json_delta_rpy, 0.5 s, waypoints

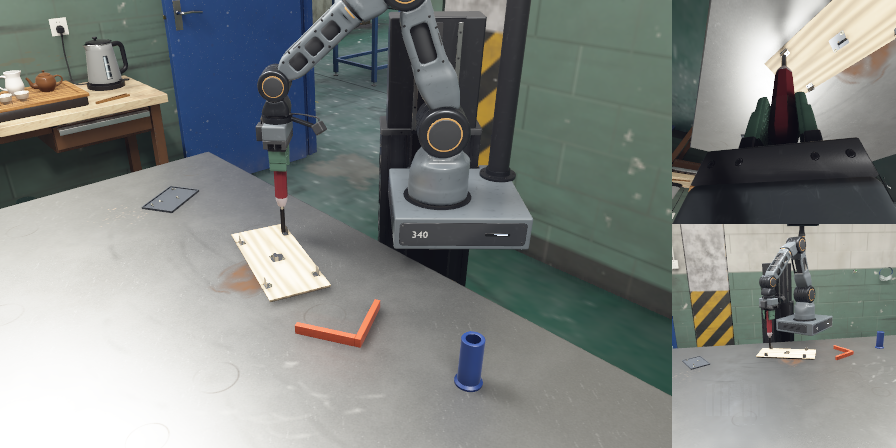R 53 -369 960, -1 -1 -100, 100 -6 -1, 28. Base. Camera 1337 -185 1477, -88 -4 -47, -4 100 -2

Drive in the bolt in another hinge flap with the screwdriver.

{"arm": {"position": {"x": 0.2, "y": 1.2, "z": -10.3}, "rotation": {"roll": 0.4, "pitch": -0.3, "yaw": -0.1}, "grip": 0.00}, "base": {"forward": -0.1, "left": 0.0, "turn_left": 0.0}}
